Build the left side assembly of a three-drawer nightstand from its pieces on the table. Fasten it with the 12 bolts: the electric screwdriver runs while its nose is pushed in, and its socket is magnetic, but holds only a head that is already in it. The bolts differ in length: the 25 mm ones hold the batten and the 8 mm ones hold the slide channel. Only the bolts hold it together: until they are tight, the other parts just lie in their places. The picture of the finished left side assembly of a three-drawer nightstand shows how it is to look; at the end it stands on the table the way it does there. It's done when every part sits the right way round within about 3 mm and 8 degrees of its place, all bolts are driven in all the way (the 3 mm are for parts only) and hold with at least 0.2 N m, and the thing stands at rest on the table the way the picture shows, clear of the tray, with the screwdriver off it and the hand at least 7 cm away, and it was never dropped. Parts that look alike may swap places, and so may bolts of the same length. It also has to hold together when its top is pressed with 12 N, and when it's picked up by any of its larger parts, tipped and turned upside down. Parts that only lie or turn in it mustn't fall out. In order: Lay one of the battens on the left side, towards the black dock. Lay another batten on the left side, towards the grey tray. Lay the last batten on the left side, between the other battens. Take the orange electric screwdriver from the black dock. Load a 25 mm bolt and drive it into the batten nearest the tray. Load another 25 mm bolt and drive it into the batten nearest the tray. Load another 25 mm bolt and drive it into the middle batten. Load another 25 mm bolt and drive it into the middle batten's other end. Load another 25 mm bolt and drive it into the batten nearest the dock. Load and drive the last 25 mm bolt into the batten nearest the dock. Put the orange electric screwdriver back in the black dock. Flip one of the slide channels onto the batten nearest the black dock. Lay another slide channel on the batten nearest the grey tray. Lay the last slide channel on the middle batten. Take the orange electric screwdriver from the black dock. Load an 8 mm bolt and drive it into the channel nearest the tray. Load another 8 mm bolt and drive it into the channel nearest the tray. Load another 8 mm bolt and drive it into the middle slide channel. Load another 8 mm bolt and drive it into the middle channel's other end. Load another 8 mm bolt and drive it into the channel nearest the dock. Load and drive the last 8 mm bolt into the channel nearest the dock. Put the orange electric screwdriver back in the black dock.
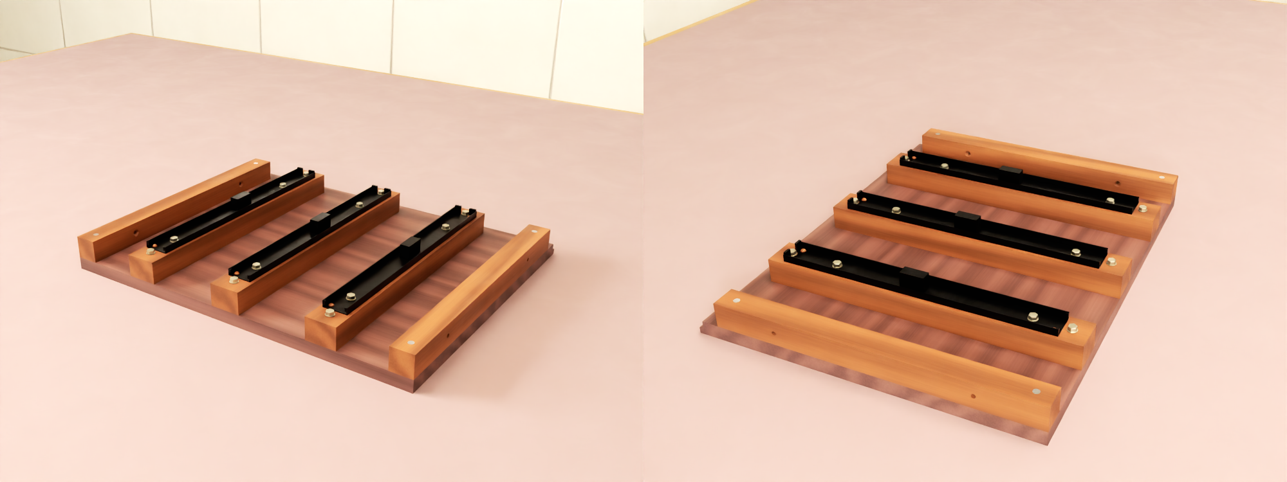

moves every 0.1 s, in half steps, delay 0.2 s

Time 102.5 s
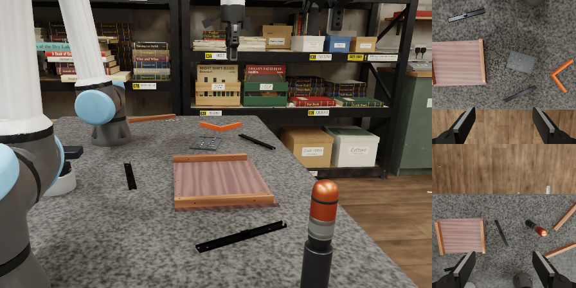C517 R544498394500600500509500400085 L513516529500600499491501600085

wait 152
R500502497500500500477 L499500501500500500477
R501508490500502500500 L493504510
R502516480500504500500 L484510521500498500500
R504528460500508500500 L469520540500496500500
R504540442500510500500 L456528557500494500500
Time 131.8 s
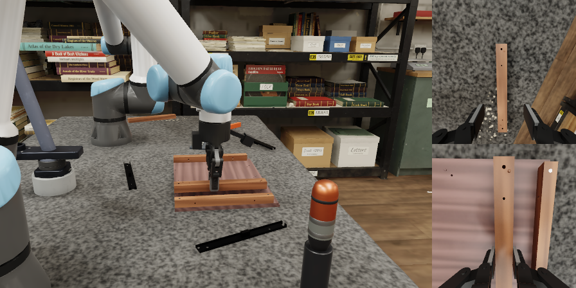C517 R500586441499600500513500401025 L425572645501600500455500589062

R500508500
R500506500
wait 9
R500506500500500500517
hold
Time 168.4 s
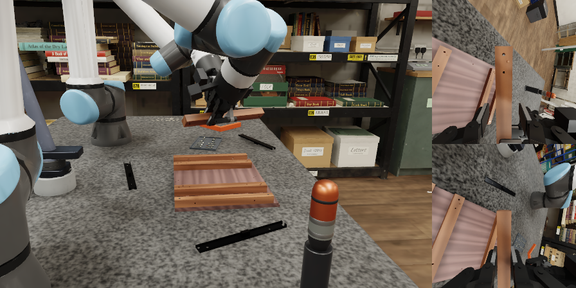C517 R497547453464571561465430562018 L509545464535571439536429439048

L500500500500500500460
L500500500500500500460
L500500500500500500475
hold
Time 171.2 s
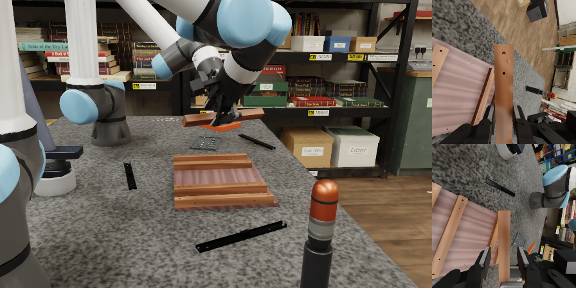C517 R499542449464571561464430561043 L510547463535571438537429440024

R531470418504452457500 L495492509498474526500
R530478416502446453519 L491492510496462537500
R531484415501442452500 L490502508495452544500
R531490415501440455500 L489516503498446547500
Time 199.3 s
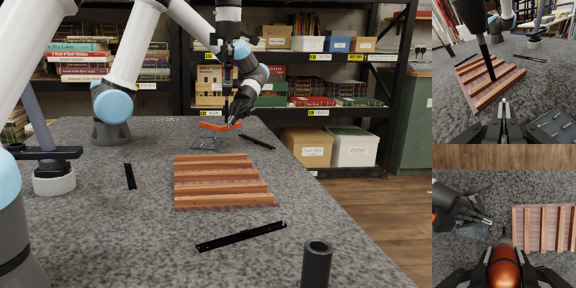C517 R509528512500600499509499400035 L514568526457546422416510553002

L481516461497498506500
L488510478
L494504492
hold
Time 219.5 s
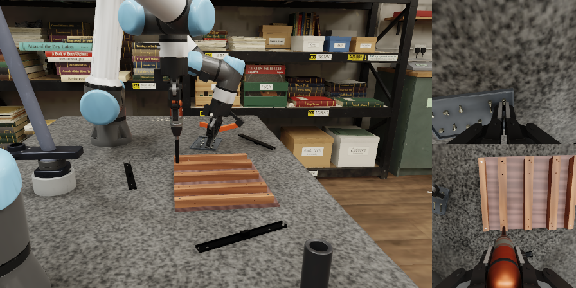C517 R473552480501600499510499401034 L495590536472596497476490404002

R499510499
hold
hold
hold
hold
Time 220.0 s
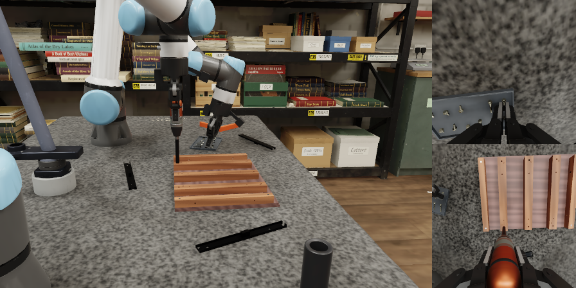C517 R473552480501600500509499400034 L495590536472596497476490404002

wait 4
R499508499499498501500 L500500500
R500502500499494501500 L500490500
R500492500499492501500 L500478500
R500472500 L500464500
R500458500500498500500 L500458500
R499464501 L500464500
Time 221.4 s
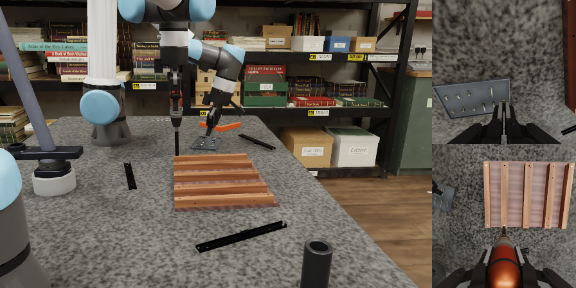C517 R473546480500600499513499401034 L495580536472596497476490404002

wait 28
R501496501 L500500500497500500500
R503486503 L501496499493506502500
R509474508 L506490497485516502500
R525458520 L511482494469532504500
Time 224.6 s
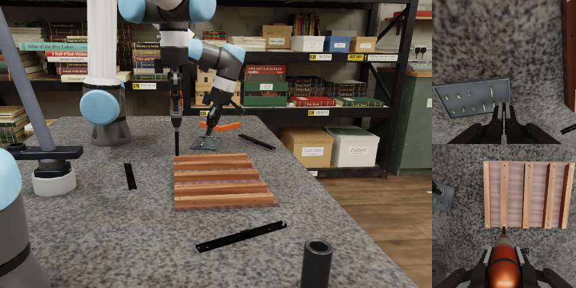C517 R473546480500600499513499401034 L495580536472596496476489404002

R543450536500502500500 L514476491455544502500
R556448551 L515472489445552501500
R565452559500502500500 L519470488440554497500
R572466563500504500500 L522472488437552494500
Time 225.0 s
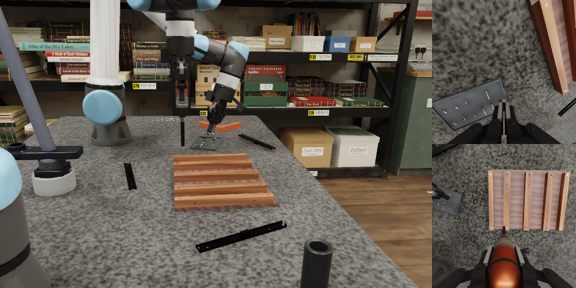C517 R478538485500600499513499401034 L497576535468593483456470416002

R575478566 L523476486434552489500
R575488566500502500500 L526482486433550485500
R571490565 L529486486433546482500
R561494555501502499500 L532492483434542478500
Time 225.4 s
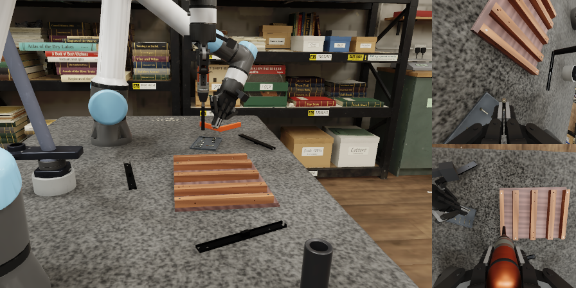C517 R493530498500600499511499401034 L502570532462582458427445460002

R550494546 L535494483432540473500
R534494531 L535496483429538471500
R521496516 L534496480429534468500
L531498477430528466500
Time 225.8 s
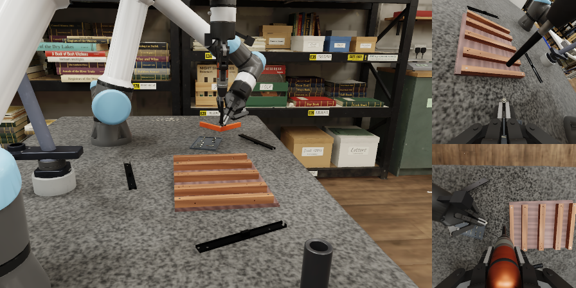C517 R506529510500600499509499400034 L508568529457563436412453513002

R501500501500502500500 L523502472436522466500
L501512460458512478500
R500498500 L484518453480506490500
L481514461
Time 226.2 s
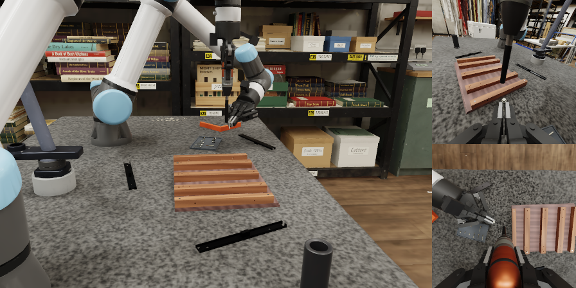C517 R509528513500600499509499400034 L515567524454539420412492547002

L486510477
L492504490
R500498500
hold
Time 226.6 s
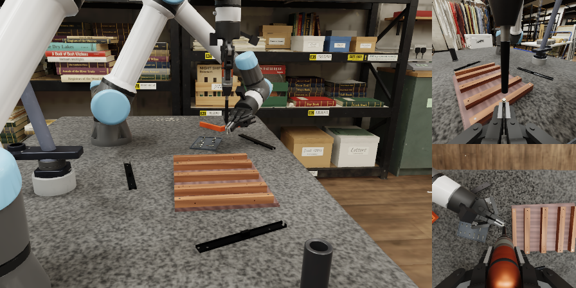C517 R509528513500600499509499400034 L512570516454534418413500550002

hold
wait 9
R501504501
R503510503
R501512501
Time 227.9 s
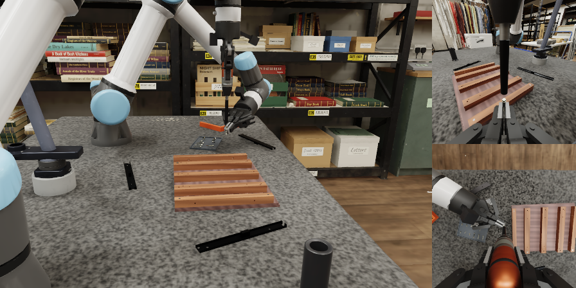C517 R509529513500600499509499400034 L511570516454534418413500549002

R500510500
R500508500
R500508500500498500500
R500504500500486500500
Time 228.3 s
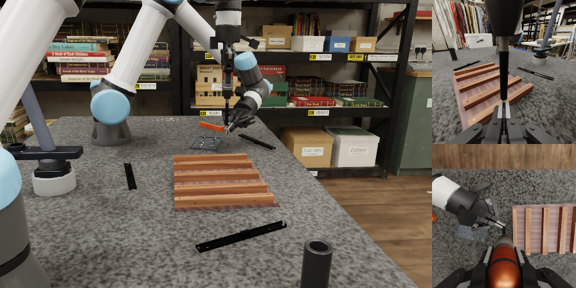C517 R509531513500600499509499400034 L511570516454534418413500549002

R500500500500472500500
R500500500500466500500
R500500500500464500500
R500500500500464500500
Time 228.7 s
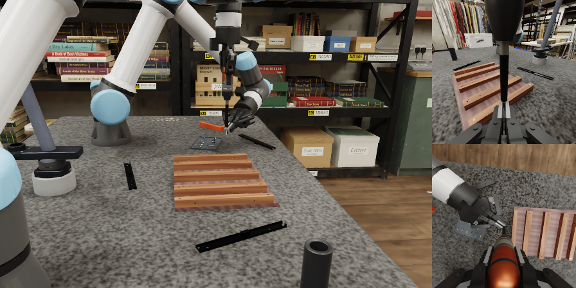C517 R509532513500600499523499403034 L511571516454535418413500549002

R500500500500462500500
R500500500500462500500
R500498500500464500500
R500498500500464500500
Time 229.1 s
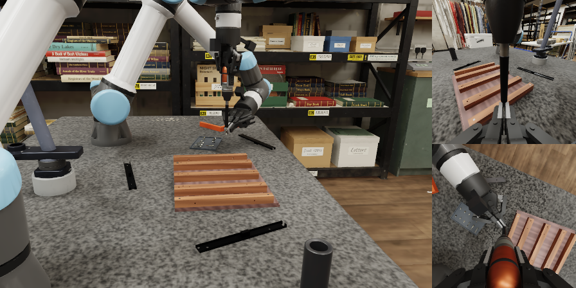C517 R509532513500600499549499413034 L511570516454534418413500549002

R500498500501464501500
R500498500501464501500
R500498500500462500500
R500498500500462500500
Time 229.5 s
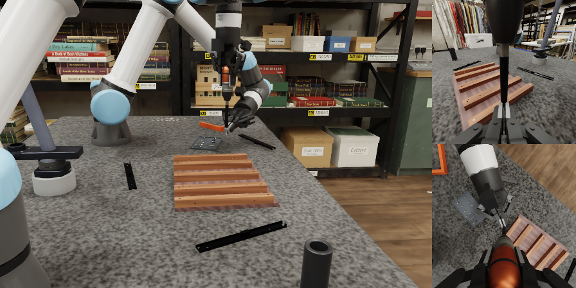C517 R509532513500600499570499429034 L511570516454534418413500549002

R500498500500464500500
R500498500501464501500
R500498500501466501500
R500498500500486500500
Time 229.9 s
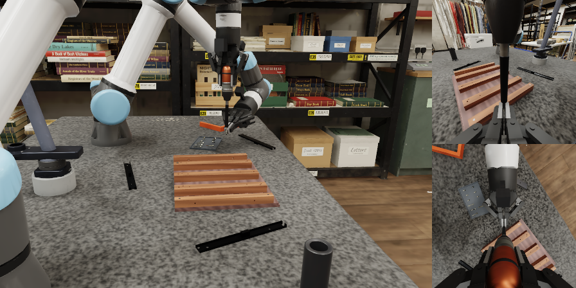C517 R509532513500600499587499451034 L511570516454534418413500549002

R500498500500510500500
R500498500500516500500
hold
hold
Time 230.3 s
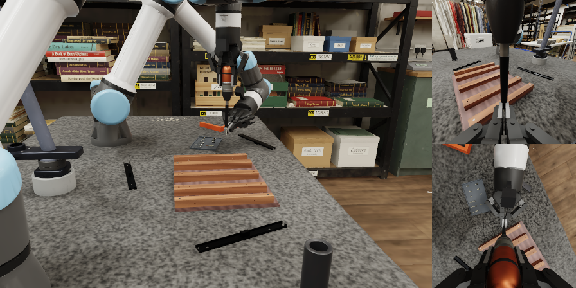C517 R509532513500600499590499456034 L511570516454534418413500549002

hold
hold
hold
R500500500
hold
R500498500
R500496500
hold
R500496500
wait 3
R500498500
R500502500
hold
L500500500500500500514
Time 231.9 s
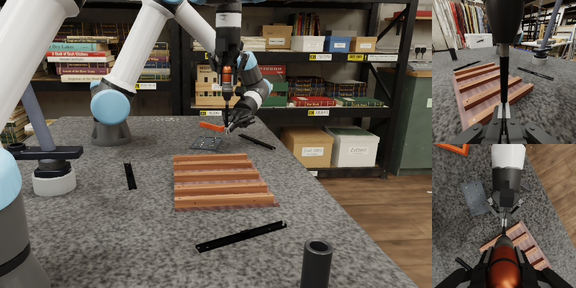C517 R509532513500600499589499455034 L511570516454534418413500549002

L500500500500500500509
hold
hold
hold
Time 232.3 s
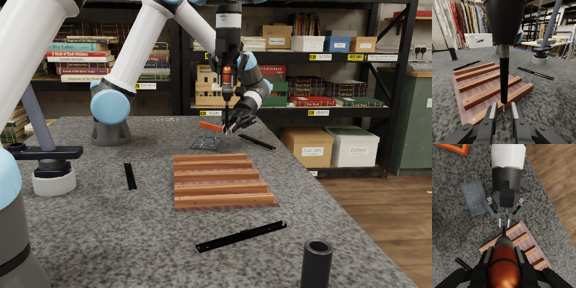C517 R509533513500600499589499455034 L511571516454535418413500549016

hold
hold
hold
hold
hold
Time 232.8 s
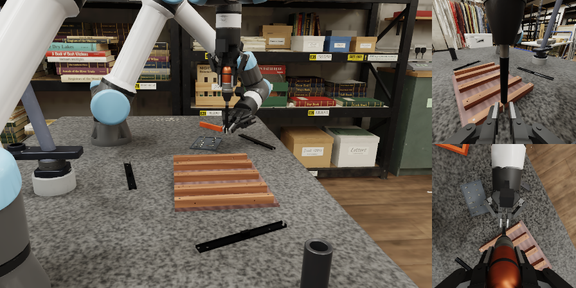C517 R509533513500600499589499455034 L511571516454535418413500549015

hold
hold
hold
hold
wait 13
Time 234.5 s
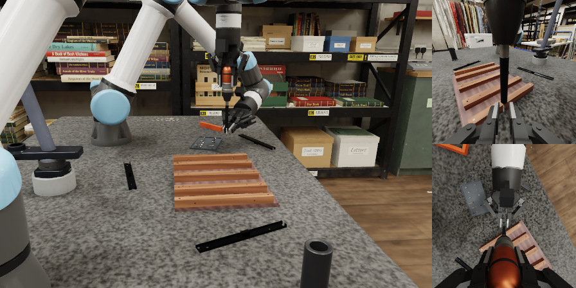C517 R509533513500600499589499455034 L511571516454535418413500549015

hold
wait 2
L504498504
L508494512
L513488528503498503500
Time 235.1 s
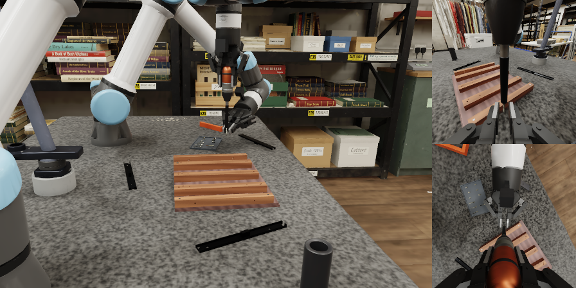C517 R509533513500600499589499455034 L511571516454535418413500549015

L518484546512496508500
R503500494500504500500 L509488549529492516500
R506500487500512500500 L489498539549484526500
R516502474501524501500 L474506528561476531500
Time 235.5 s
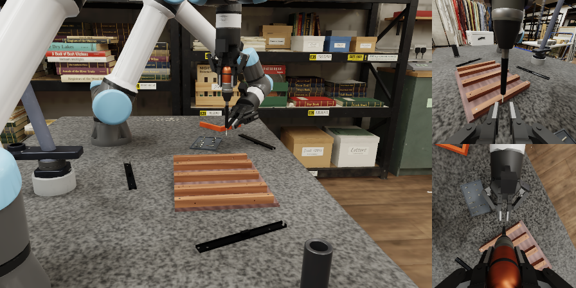C517 R509533513500600499589499454034 L515568523454538420412494547015

R524504459500540500500 L471510523564472531500
R533508443500556500500 L471510523565470529494
R541508432500566500500 L471510525566466525500
R542512427500570500500 L471510525566462522500
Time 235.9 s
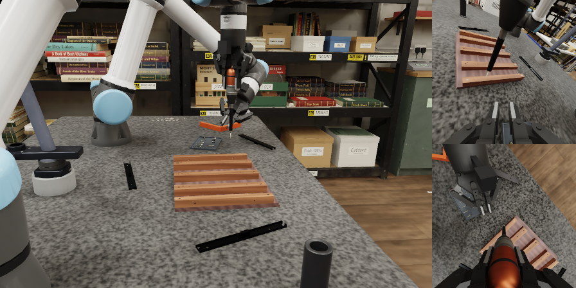C517 R513534506500600499576499435034 L509569529456559433412458520015

R539510430500568500500 L471512523563460520500
R533514440499560499500 L471512523564458515500
R521522462499550499500 L471514525563456511500
R508526483500536500500 L473516524561452507500
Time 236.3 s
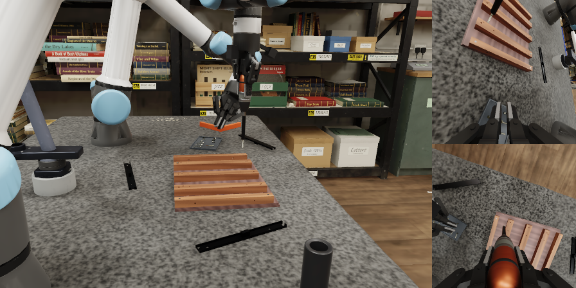C517 R522537491500600500534500406034 L503572535460579453422444472008

R504520493500524500500 L474520520560450506500
R501512499500514500500 L480522517560450503500
L485526513557450497500
L492526509549454493500
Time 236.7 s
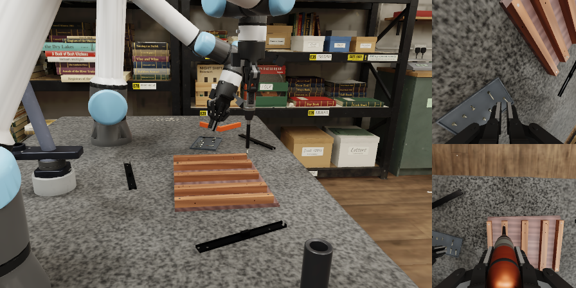C517 R524542487500600499510499400034 L498576540467592478445462425008

L497526503542462492500
L499520501532472494500
L499514499520482496500
L500506500510490495500
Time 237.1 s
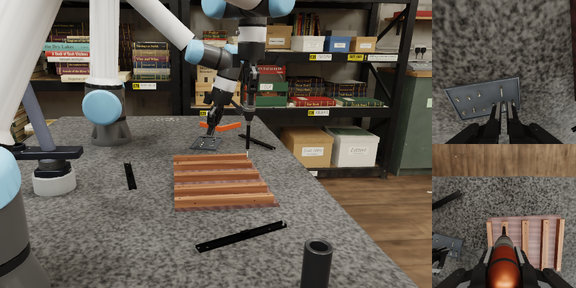C517 R524542487500600499509499400034 L496581541473596500472493404008

L500502500
hold
hold
hold
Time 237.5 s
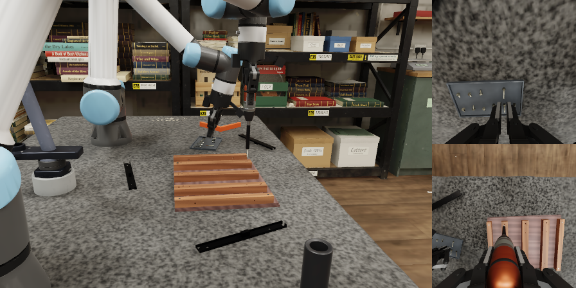C517 R524542487500600499509499400034 L496582541475597505478499402008

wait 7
R500500500
R500504497
R500510497
R500510497
R500508497
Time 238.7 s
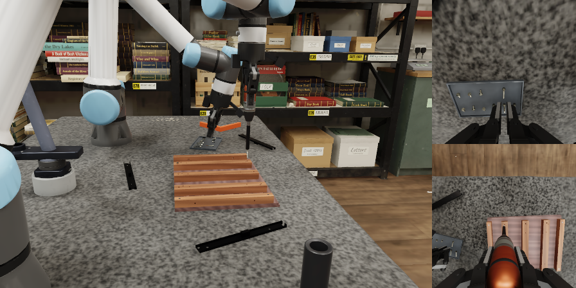C517 R524543487500600499509499400034 L496582541475597505478499402008

R501504499
R500504500
R499504501
R500502500
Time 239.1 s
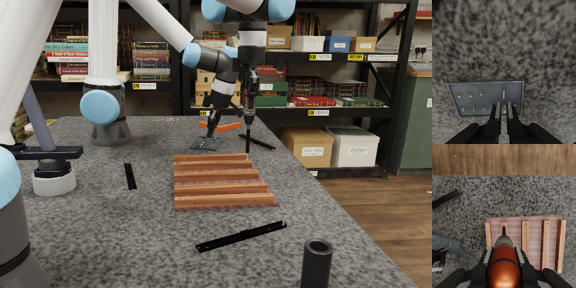C517 R524545486500600499509499400034 L496582541475597505478499402008

R500500500
hold
hold
hold
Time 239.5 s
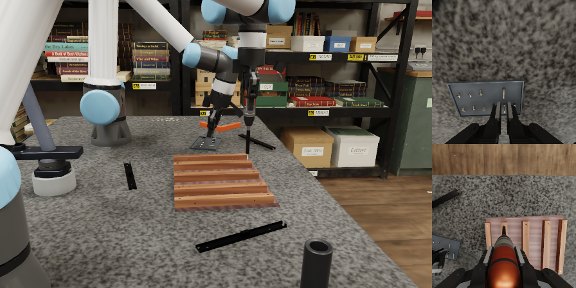C517 R524546486500600499509499400034 L496582541475597505478499402008

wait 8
R500502500
R500506500
R500510500
R500510500
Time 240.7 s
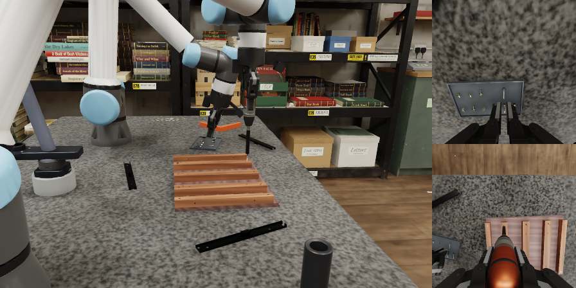C517 R524546486500600499509499400034 L496582541475597505478499402008

R500510500
R500510500
R500510500
R500510500
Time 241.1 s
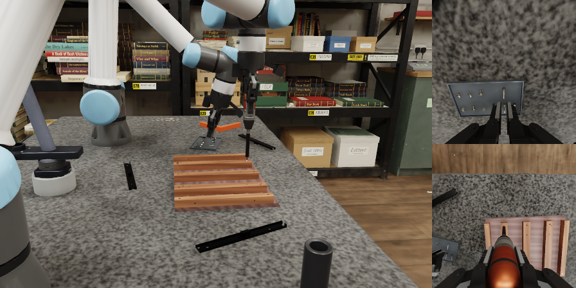C517 R524549486500600499509499400034 L496582541475597505478499402008

R500512500
hold
R499506499
R499506499
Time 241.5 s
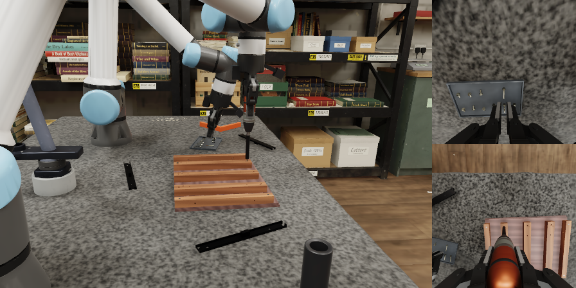C517 R524550486500600499509499400034 L496582541475597505478499402008

R499508499
R499510499
hold
hold
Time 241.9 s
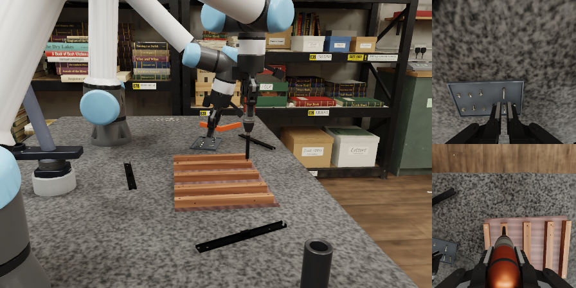C517 R524550486500600499509499400034 L496582541475597505478499402008

hold
hold
hold
hold
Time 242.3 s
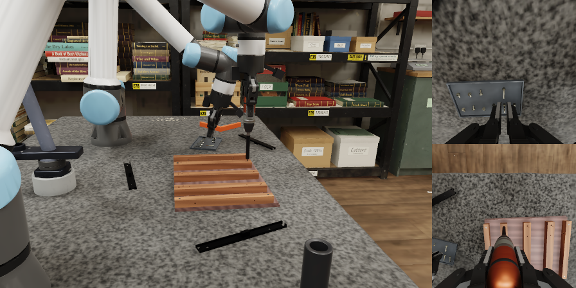C517 R524550486501600499509499400034 L496582541475597505478499402008

R497510500
hold
hold
hold
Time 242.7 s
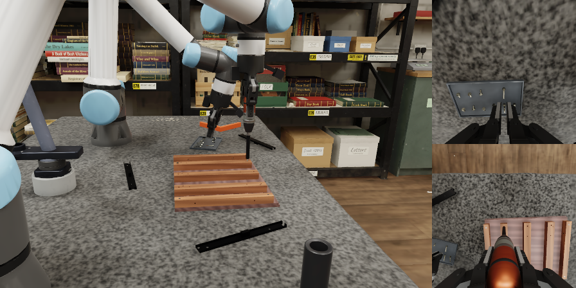C517 R524550486501600500509499400034 L496582541475597505478499402008

R499510499
hold
R499510499
hold
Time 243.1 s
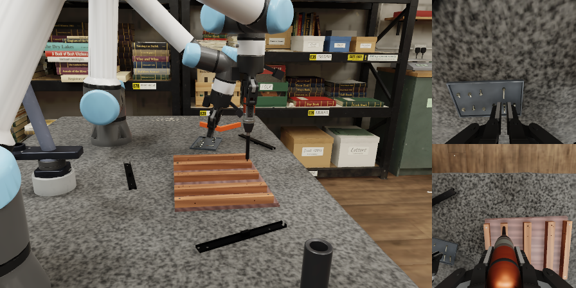C517 R524551486501600500509500400034 L496582541475597505478499402008

R499510499
hold
R499510499
hold
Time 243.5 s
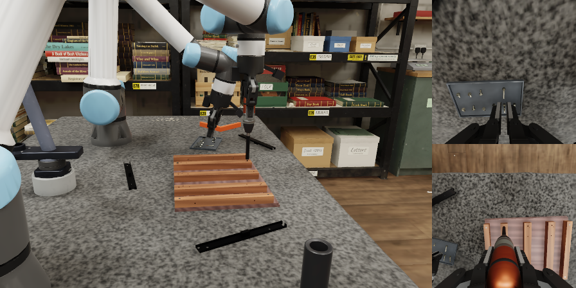C517 R524551486501600500509500400034 L496582541475597505478499402008

R499510499
hold
R499510499
hold
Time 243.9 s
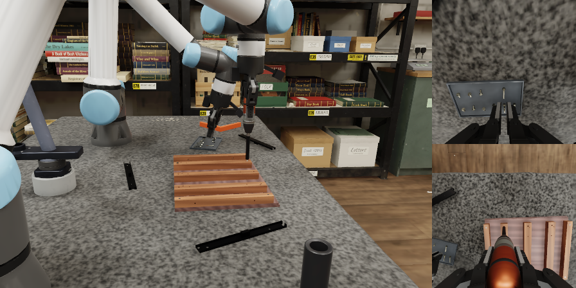C517 R524551486500600500509500400034 L496582541475597505478499402008

R499510499
L500508500501500501500
L500520500501502501500
R499510499 L500528500
